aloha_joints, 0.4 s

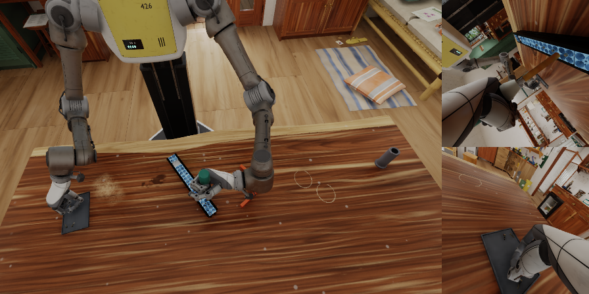R joints 11 23 -18 102 -3 -87 69, 586 -344 15, 0 12 -99, 71 -70 -8, 0, tips 19 44 122, 20 56 123, 7 48 71, -11 45 63. L joints 32 31 -14 78 122 -78 -167, 675 120 187, 58 -82 -3, 82 58 3, 0, tips 22 -63 116, 22 -40 73, 6 -39 73, -10 -36 67. Torso joints 765. Base. Camera 954 203 869, -56 4 -83, 11 99 -2
[0.555, 0.548, -0.240, 1.357, 2.124, -1.360, -2.921, 0.00, 0.022, -0.063, 0.116, 0.022, -0.040, 0.073, 0.006, -0.039, 0.073, -0.010, -0.036, 0.067, 0.183, 0.398, -0.320, 1.780, -0.055, -1.520, 1.202, 0.00, 0.019, 0.044, 0.122, 0.020, 0.056, 0.123, 0.007, 0.048, 0.071, -0.011, 0.045, 0.063, 0.765, 0.000, 0.000, 0.000]

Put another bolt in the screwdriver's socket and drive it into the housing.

[0.556, 0.550, -0.243, 1.361, 2.122, -1.358, -2.913, 0.00, 0.024, -0.071, 0.111, 0.022, -0.047, 0.061, 0.006, -0.050, 0.064, -0.011, -0.045, 0.059, 0.184, 0.402, -0.330, 1.785, -0.057, -1.525, 1.191, 0.00, 0.019, 0.047, 0.121, 0.021, 0.054, 0.121, 0.007, 0.048, 0.071, -0.011, 0.045, 0.064, 0.765, 0.000, 0.000, 0.000]
